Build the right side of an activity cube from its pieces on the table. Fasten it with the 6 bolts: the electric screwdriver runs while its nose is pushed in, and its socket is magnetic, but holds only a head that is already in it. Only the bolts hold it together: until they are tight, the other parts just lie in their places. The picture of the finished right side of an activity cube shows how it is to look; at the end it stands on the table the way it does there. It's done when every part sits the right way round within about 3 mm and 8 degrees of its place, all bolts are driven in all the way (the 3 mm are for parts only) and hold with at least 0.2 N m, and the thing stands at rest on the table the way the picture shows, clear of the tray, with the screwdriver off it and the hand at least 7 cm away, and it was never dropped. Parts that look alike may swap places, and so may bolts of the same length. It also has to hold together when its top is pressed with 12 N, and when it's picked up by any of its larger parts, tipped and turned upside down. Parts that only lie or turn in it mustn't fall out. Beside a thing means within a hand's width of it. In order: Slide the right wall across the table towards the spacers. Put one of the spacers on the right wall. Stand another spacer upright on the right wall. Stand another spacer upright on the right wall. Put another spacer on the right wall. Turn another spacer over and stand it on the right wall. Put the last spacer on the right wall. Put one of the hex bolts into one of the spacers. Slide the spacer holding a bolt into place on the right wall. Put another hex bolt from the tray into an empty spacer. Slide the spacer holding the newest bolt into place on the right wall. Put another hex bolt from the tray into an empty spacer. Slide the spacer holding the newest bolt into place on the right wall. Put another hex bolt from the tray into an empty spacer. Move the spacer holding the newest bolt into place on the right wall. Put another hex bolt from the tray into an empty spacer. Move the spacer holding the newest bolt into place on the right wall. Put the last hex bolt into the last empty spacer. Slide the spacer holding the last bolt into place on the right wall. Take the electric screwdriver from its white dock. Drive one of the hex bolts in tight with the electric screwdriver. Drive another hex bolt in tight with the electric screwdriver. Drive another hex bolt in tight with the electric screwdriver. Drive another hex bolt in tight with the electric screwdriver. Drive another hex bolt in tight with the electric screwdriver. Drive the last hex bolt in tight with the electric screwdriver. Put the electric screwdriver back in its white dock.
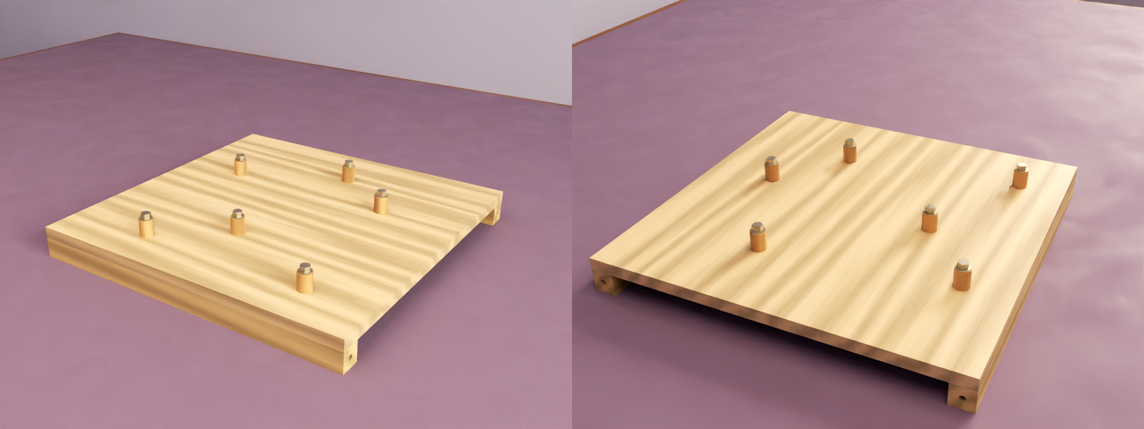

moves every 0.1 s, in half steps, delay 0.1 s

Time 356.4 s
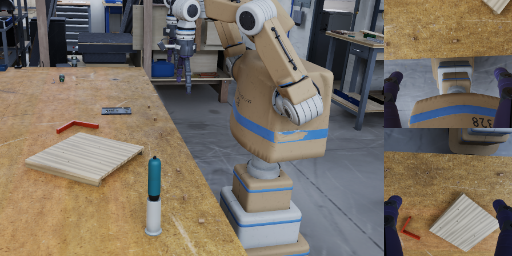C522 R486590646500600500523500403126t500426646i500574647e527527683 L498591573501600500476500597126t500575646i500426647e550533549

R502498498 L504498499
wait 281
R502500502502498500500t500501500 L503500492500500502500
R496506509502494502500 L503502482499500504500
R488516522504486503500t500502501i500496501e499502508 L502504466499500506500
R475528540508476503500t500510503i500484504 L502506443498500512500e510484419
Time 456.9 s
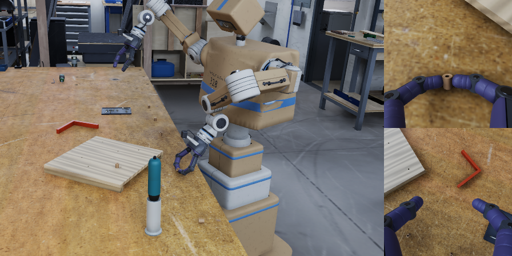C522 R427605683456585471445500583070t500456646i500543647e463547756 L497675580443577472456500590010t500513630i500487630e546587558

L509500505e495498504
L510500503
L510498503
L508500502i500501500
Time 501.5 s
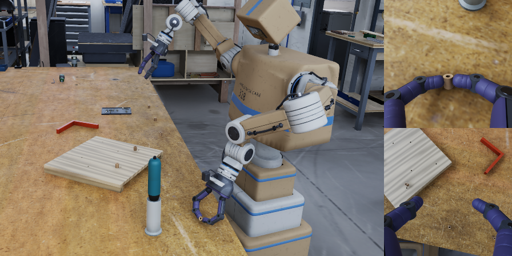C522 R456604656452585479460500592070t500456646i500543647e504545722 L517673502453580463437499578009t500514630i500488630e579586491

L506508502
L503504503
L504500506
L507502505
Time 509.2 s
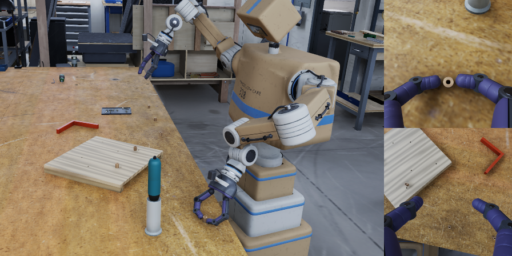C522 R456605656452585479460500592070t500456646i500543647e504546722 L519675502452575454430500572015t500516630i500484630e573594494

L501498503t500498499i500505498
hold
Lt500498500
Li500503500
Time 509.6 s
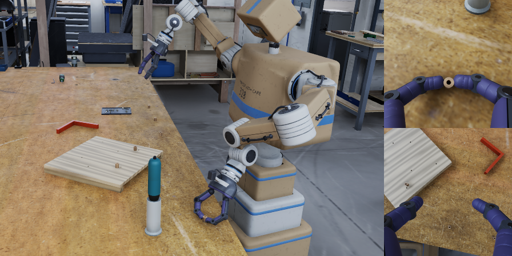C522 R456605656452585479460500592070t500456646i500543647e504546722 L519675502452575454430500572010t500515629i500488629e573594494

Lt500498500
Lt500498499i500503499
Lt500497499i500504499
hold
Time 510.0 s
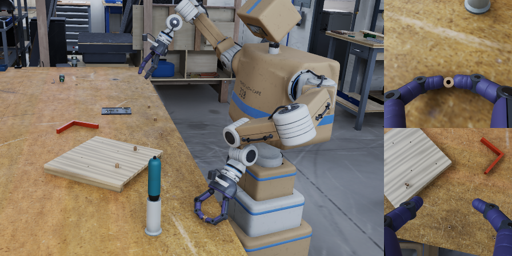C522 R456605656452585479460500592070t500456646i500543647e504546722 L519675503452575454430500572009t500514629i500488630e573594494

hold
Lt500497499i500504498
hold
hold
hold
hold
hold
hold
hold
hold
hold
Li500505498
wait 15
L502496501
L502490501
L501478504e492480504
L491460512500504500500e479456511
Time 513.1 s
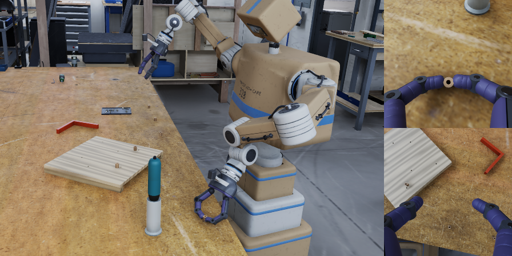C522 R456605656452585479460500592070t500456646i500543647e504546722 L519673503452575454431500572008t500514629i500489630e572592494

L476450525500508500500e466442522
L459460542501512498500
L440468559501516498500
L432480569501520496500
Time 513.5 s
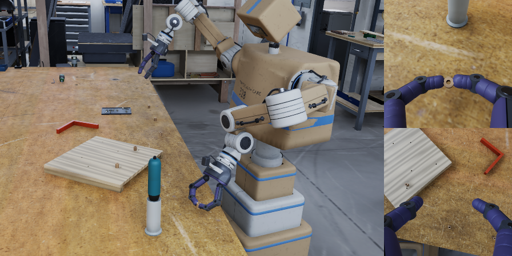C522 R456605656452585479460500592070t500456646i500543647e504546722 L510665511449575458437500578008t500514629i500489630e564584500

L429478572501524498500
L431478573503524499500e462486535
L431478573502524501500
L428480574502524501500t500498499
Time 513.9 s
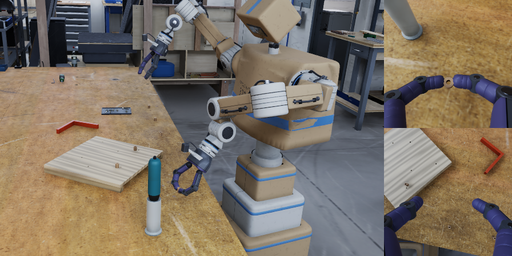C522 R456605656452585479460500592070t500456646i500543647e504546722 L495662526444576468451500587008t500514629i500489630e555581508

L428484574500524500500
L428490574499524502500
L431494573501524503500
L429496572501524503500t500497499
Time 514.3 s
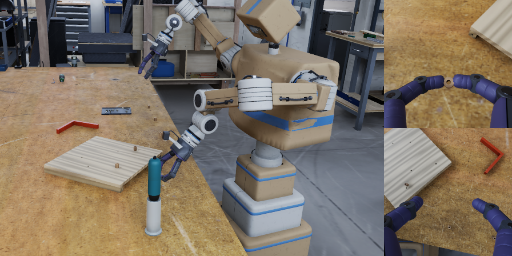C522 R456605656452585479460500592070t500456646i500543647e504546722 L479660542439576478466501594008t500514629i500489630e548582517

L429496572501522504500
L433496567501522504500
L443498558501520504500
L460498541501514504500
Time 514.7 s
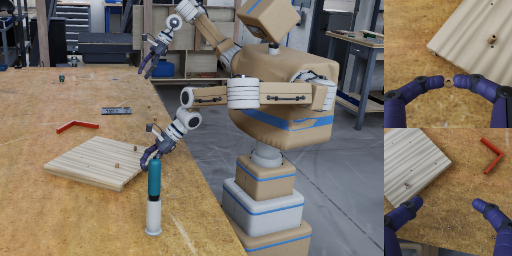C522 R456605656452585479460500592070t500456646i500543647e504546722 L464659556436575487481500598008t500514630i500489630e542584527

L476498525501510503500
L490498509
L499498502
hold
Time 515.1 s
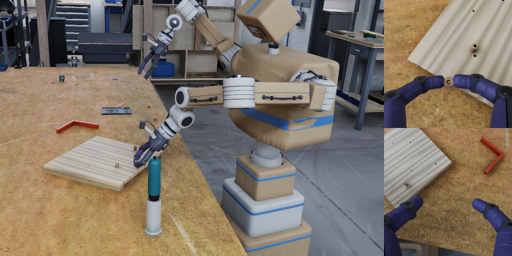C522 R456605656452585479460500592070t500456646i500543647e504546722 L460659560434575490485500599008t500514630i500489630e540585529

hold
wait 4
B500499499
B503490491
B508475478
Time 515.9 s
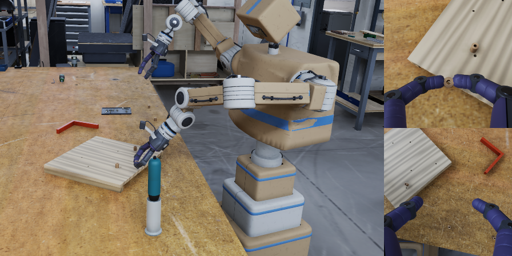C522 R456605657452585479461500592070t500456646i500543647e504546724 L460660560434575491486499599008t500514630i500489630e538585531

B512461466
B515453458
B515451456
B513457461
